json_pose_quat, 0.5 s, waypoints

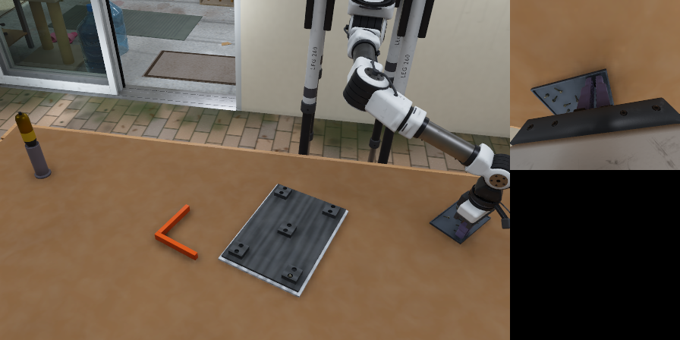R 724 296 779, -6 -7 -100, 72 -69 1, 6. Base. Camera 1622 -109 1671, -76 -13 -64, -17 98 1
{"arm": {"position": [0.724, 0.296, 0.779], "rotation": [0.021, 0.918, 0.393, -0.042], "gripper": 0.006}, "base": [0.000, 0.000, 0.000]}

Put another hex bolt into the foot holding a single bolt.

{"arm": {"position": [0.756, 0.231, 0.819], "rotation": [-0.017, 0.919, 0.391, 0.051], "gripper": 0.000}}
